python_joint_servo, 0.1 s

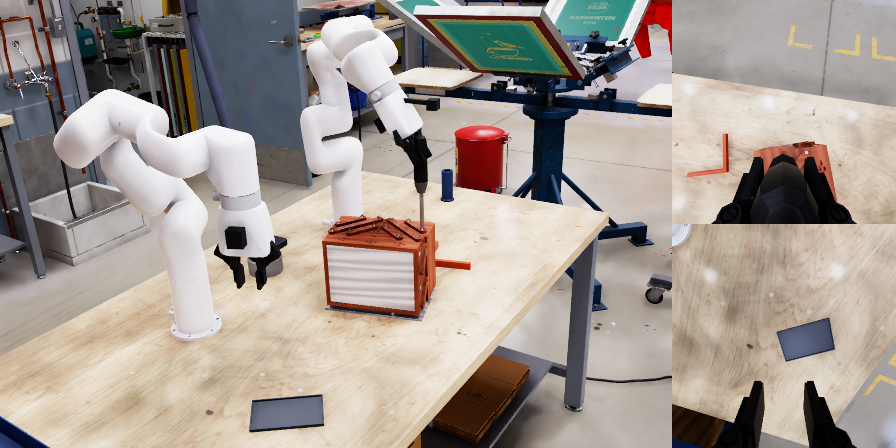R joints 34 -33 -43 128 -22 79 -112, 400 -451 290, 0 0 -100, 92 40 0, 34. L joints 27 -13 13 111 -22 63 -124, 478 67 401, 50 8 -86, 16 -99 0, 34. Camera 1299 -1315 907, -57 73 -39, 80 59 -7
right.servo_j([0.600, -0.580, -0.744, 2.234, -0.390, 1.374, -1.953])
right.gripper.move(0.034)
left.servo_j([0.471, -0.228, 0.224, 1.939, -0.390, 1.096, -2.160])
left.gripper.move(0.034)

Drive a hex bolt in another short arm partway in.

left.servo_j([0.471, -0.229, 0.224, 1.945, -0.389, 1.091, -2.159])
left.gripper.move(0.000)
